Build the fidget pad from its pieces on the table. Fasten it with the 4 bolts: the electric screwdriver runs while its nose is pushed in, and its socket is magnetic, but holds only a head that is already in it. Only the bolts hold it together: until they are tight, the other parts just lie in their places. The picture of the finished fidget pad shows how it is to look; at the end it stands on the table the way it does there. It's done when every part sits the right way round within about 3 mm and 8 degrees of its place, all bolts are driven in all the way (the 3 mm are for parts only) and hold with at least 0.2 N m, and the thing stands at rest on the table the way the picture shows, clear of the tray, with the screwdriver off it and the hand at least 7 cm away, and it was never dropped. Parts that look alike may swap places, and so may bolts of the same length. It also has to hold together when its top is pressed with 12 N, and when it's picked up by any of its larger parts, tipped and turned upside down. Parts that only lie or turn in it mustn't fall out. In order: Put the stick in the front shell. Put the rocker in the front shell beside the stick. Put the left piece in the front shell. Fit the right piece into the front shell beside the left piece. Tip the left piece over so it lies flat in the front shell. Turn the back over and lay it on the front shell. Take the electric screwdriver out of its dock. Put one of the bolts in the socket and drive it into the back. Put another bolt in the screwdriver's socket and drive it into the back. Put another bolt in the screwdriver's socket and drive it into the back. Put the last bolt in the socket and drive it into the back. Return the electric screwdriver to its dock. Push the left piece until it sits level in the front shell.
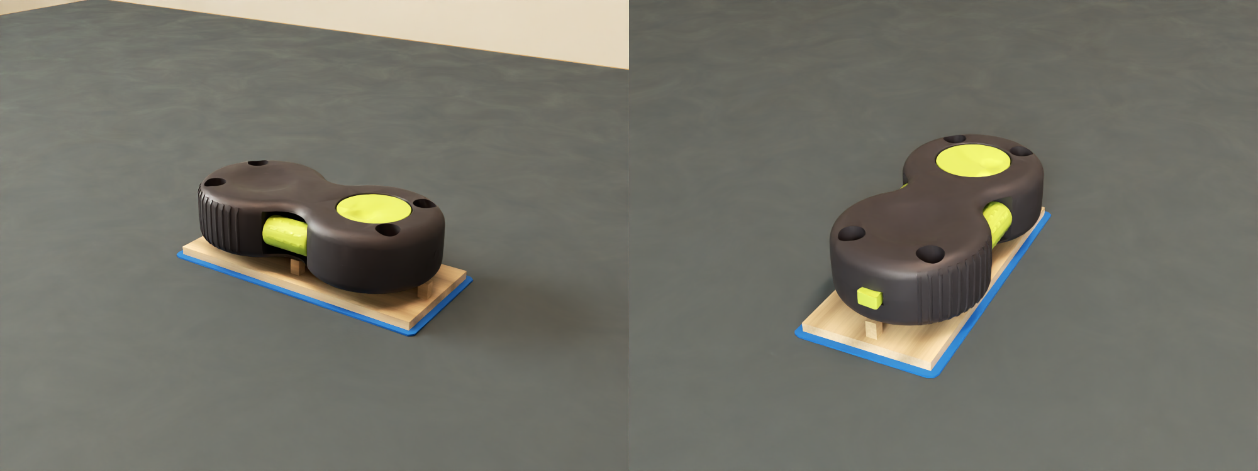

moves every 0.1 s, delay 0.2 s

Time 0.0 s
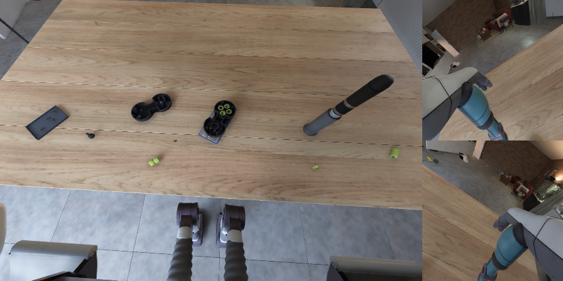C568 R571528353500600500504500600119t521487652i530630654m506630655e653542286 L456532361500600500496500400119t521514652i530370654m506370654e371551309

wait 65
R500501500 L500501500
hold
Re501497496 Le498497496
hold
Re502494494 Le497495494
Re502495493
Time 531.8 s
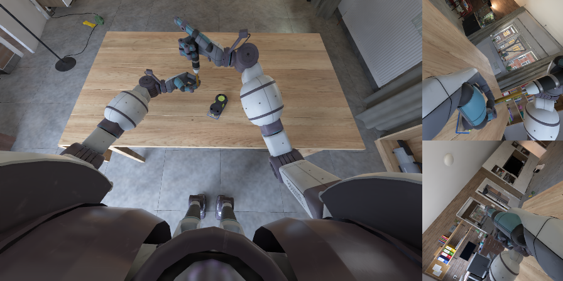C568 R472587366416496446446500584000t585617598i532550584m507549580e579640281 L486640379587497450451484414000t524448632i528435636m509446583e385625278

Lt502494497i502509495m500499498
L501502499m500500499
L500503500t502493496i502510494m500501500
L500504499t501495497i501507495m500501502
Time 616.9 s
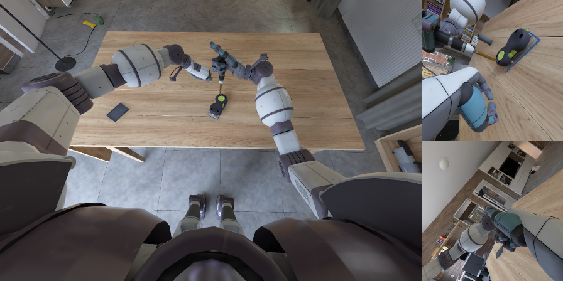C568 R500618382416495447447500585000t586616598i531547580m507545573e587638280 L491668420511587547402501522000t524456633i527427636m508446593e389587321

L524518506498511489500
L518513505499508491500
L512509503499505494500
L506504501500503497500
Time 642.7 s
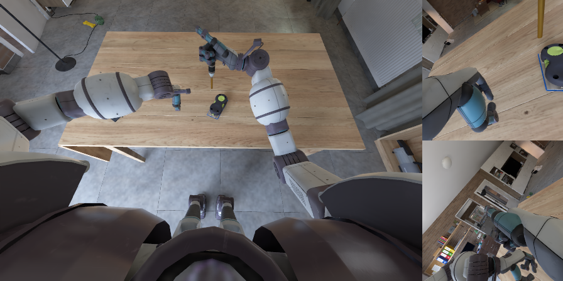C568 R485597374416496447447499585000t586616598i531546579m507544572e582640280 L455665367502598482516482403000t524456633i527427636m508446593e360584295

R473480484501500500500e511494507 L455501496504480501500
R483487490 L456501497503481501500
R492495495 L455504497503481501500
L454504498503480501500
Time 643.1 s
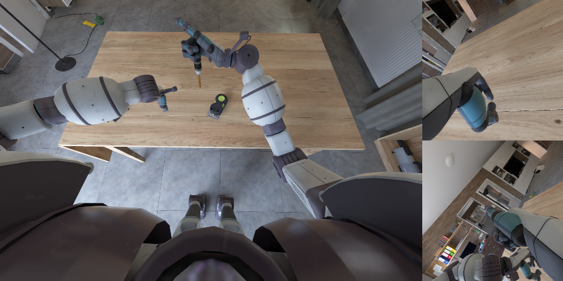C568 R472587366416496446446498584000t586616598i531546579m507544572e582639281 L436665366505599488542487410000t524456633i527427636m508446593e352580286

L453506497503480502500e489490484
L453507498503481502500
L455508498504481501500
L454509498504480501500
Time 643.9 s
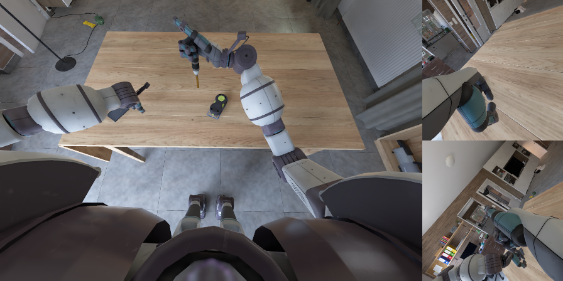C568 R471587365416495447447498585000t586616598i531546579m507544572e582639281 L398671365507600502584495446000t524456633i527427636m508446593e344574272

L455514496504480501500
L455514497504481501500
L458514498503482501500
L462511501503484501500e500500501
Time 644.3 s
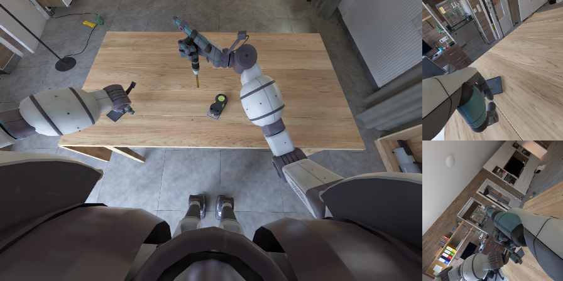C568 R471587365416495447447498585000t586616598i531546579m507544572e582639281 L379676363504600508596498471000t524456633i527427636m508446593e342572268

L471509501502487501500
L481505500501491501500
L490502500
L496501499
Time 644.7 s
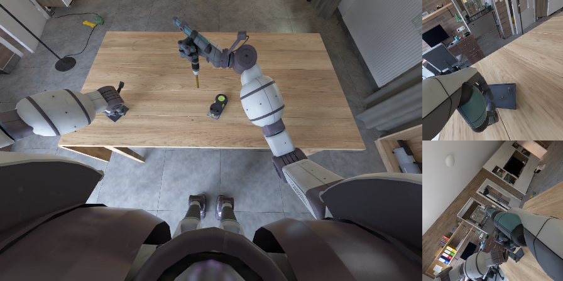C568 R471587365416495447447499585000t586616598i531546579m507544572e582639281 L365680363502599512600499493000t524456633i527427636m508446593e341572267

L499501499500500501500
hold
hold
hold
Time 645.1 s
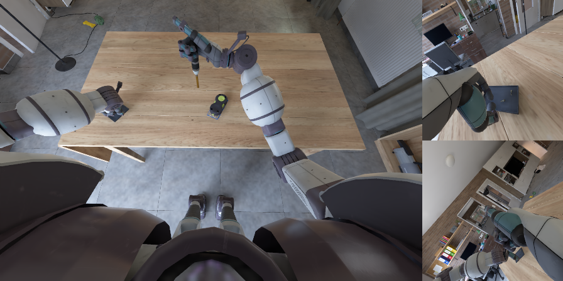C568 R471586365416495447447498584000t586616598i531546579m507544572e582639281 L363680363501599512600500494000t524456633i527427636m508446593e341572267

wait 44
L500500501500499500500
L501501504
L501502507500498500500
L501505510501497500500
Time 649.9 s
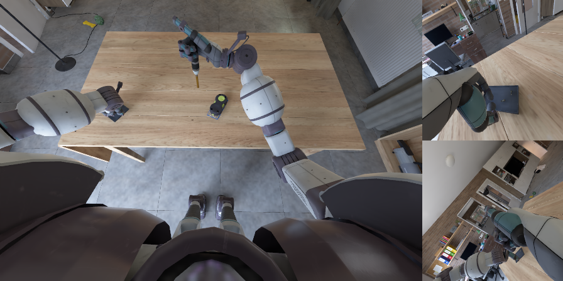C568 R471586365416495447447498584000t586616598i531546579m507544572e582639281 L363680363500599512600500495000t524456633i527427636m508446593e342572267

L500507511501496500500
L500508510500497500500
L500506507500498500500
R500499500 L500504504
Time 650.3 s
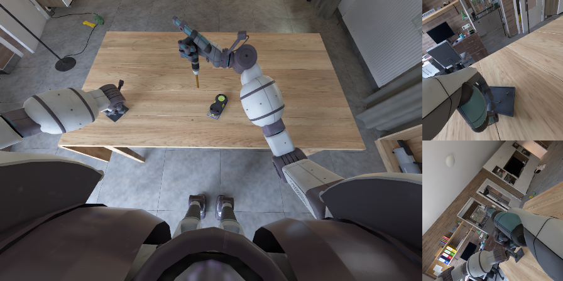C568 R471586365416495447447498584000t586616598i531546579m507544572e582639281 L363682367500599513600500499000t524456633i527427636m508446593e344575270

L500503501
hold
hold
hold
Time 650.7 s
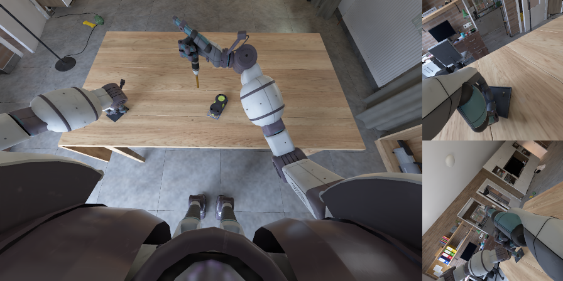C568 R471586365416495447447498584000t586616598i531546579m507544572e582639281 L364684369500599512600500500000t524456633i527427636m508446593e345578271

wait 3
L499500501
L499501501
L500502501
Ri501501496 L500502500
L500500500
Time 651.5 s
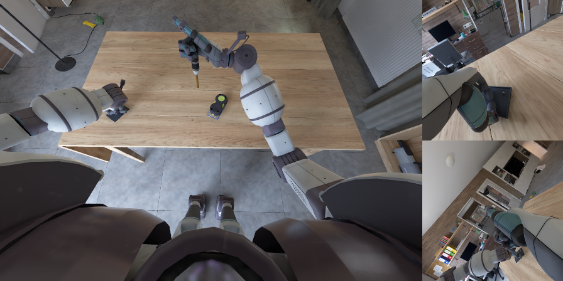C568 R471586365416495447447498584000t586616598i531546579m507544572e582639281 L363685369500599512600500500000t524456633i527427636m508446593e345578271

Lt500501500
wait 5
L500501500
L500502500
L500503500t500497500i501503500
Lt500496500i501505500
Lt500496500
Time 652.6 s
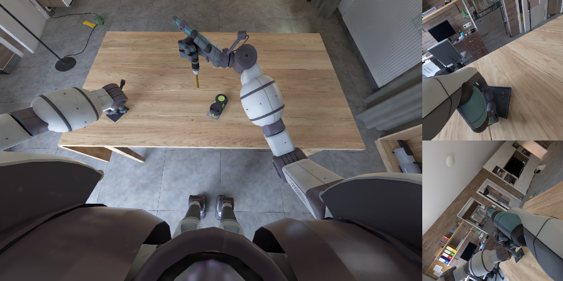C568 R471586365416495447447498584000t586616598i532546579m507544572e582639281 L363685369500599513600500500000t524456633i527427636m508446593e345578272

Lt500496500i500505500
hold
Lt500497501
L501501499t500501500i500501500
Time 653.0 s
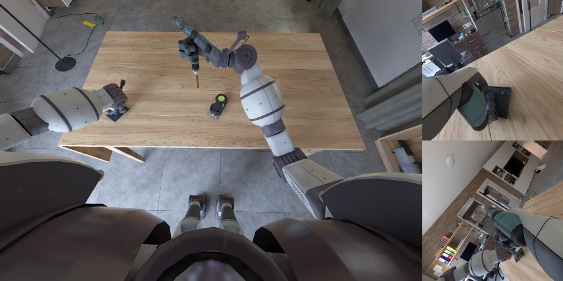C568 R471586365416495447447498584000t586616598i532546579m507544572e582639281 L363685369500599513600500500000t524452633i528433635m508446593e345578272

L501499499t500498499i500503499m500500498
L500496500t500497498i501504498m500501496
L500492501
L500491501t500497499m500500496
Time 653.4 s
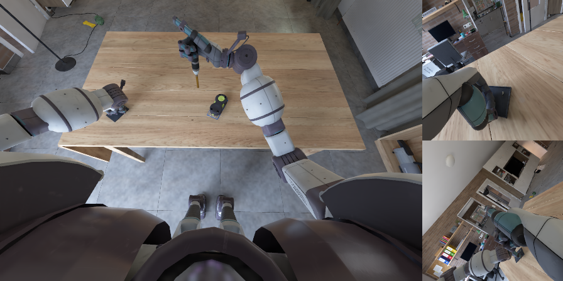C568 R471586365416495447447499584000t586616598i532546579m507544572e582639281 L363685369500599512600500500000t524451633i528435635m508446591e345578271

L500493500m500500496
L500496500m500500496
L500498500i500503499m500500496
Lm500499497
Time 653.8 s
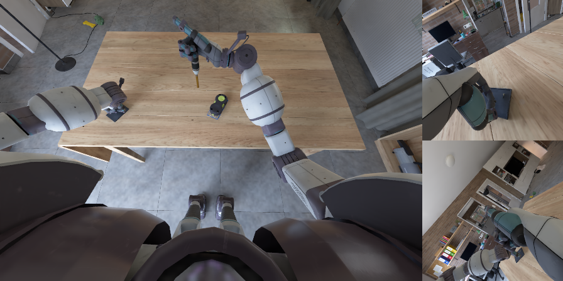C568 R471586365416495447447498584000t586616598i532546579m507544572e582639281 L363682369500599513600500500000t524451633i528435635m508446587e345577271

hold
hold
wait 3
Lt501496498
hold
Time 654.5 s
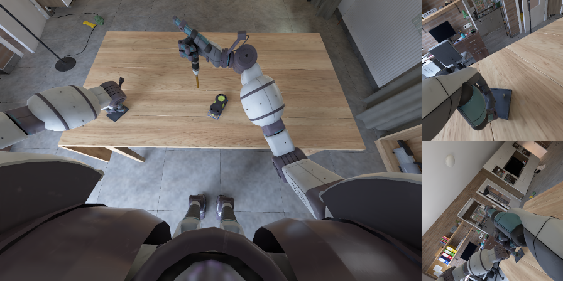C568 R471586365416495447447498584000t586616598i532546579m507544572e582639281 L364682369500599512600500500000t524451633i528435635m508445583e345577271

hold
Lt501497498
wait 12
L502499501500501499500
L505499503501502498500
L511498507502505496500
L518497511503508492500
L524497515504510489500
